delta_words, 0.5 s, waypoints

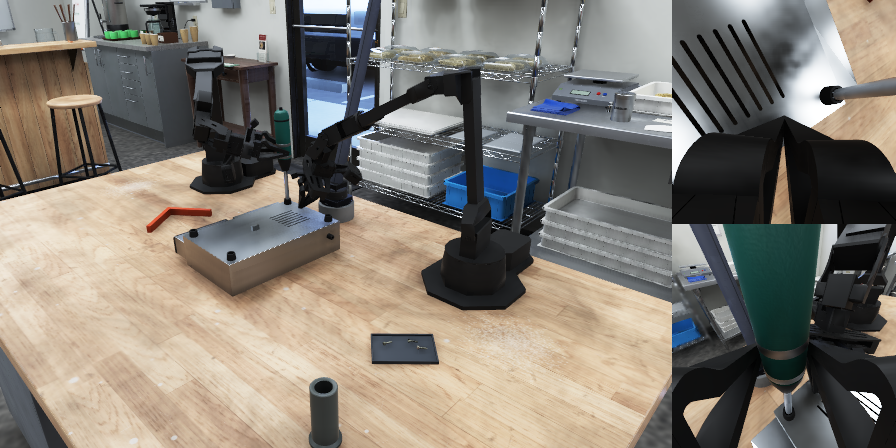R -136 370 1253, 95 31 10, 10 2 -99, 37. L -93 498 1212, -36 91 21, -17 -29 94, 0. Camera 587, -1 41 91, 100 2 0

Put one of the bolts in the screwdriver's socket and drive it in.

R down 2 near 1 tipaway 0 close 10 L right 0
